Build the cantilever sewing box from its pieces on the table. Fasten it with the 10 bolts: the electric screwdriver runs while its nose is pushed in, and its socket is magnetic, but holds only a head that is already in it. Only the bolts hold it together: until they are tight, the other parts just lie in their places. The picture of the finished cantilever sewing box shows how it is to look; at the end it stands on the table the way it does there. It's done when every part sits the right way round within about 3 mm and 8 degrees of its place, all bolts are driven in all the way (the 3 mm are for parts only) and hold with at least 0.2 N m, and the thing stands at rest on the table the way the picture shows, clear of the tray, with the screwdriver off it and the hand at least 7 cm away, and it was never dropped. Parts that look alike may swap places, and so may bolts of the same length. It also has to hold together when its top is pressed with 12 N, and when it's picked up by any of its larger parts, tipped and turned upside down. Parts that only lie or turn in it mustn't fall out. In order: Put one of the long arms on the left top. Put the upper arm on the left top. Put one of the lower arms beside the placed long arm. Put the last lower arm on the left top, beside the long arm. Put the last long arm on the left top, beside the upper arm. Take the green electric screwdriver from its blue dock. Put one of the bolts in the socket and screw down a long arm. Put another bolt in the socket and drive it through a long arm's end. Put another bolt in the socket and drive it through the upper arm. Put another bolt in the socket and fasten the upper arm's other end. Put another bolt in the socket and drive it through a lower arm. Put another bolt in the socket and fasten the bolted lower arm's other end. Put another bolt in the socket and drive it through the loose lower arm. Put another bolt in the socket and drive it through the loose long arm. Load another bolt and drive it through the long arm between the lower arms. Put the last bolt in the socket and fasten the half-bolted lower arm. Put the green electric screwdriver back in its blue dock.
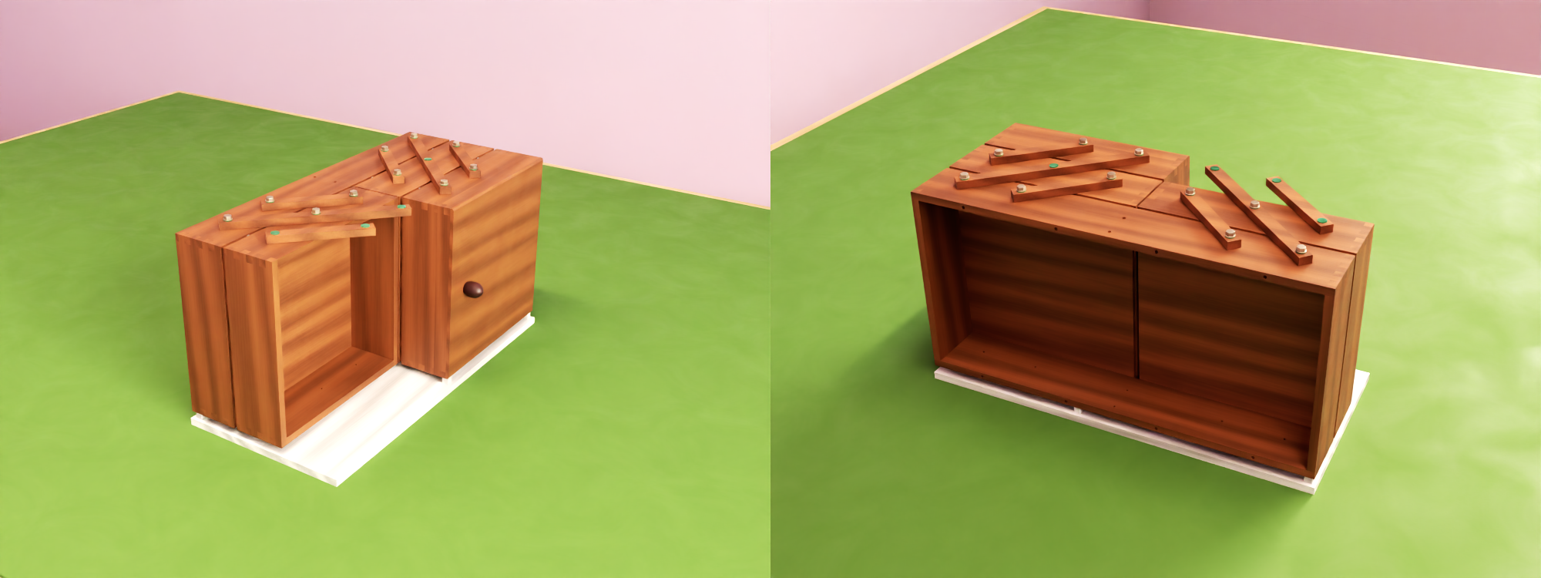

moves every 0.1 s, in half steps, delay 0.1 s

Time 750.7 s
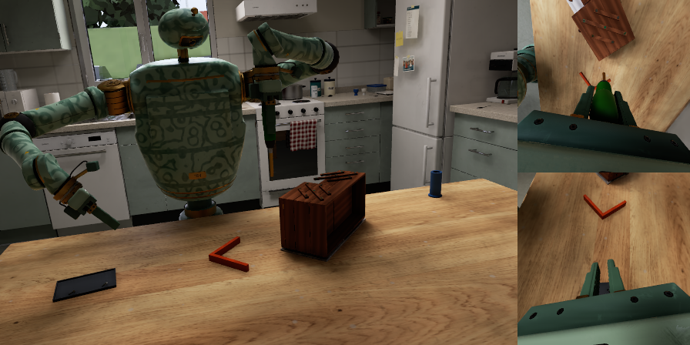C516 R400599482559580513546481413015e322537531 L506547500501600499518499402034e548503557

R450532470483488533500 L614510490
R450530470486488532500 L609514491
R447530471488486533500 L598522493
R447530468488486533500 L565534496
R449528468488486533500 L528540499
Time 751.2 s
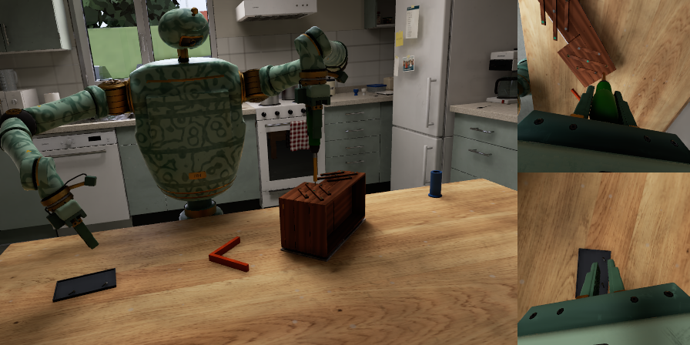C516 R387607474532594508561485422015e326534527 L534552498501600499518499402034e556505566

R448530469488486533500 L506528499
R447534468489484534500
R453548473491486533500 L499498502
R463560480491488528500
R477564488495492521500 L499498502
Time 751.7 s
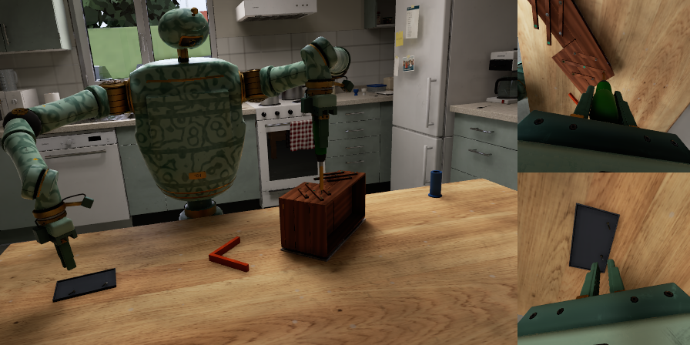C516 R374617466504600501573498431015e333533522 L536557498501600499518499402034e558508567

R490556497497496510500
R499534502499498504500
hold
hold
hold
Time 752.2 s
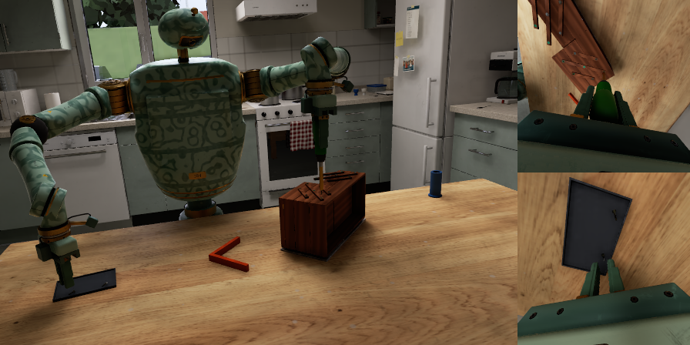C516 R372627465496600499575503434015e338538520 L535557498501600499518499402034e558508567

R499500502
hold
hold
hold
hold
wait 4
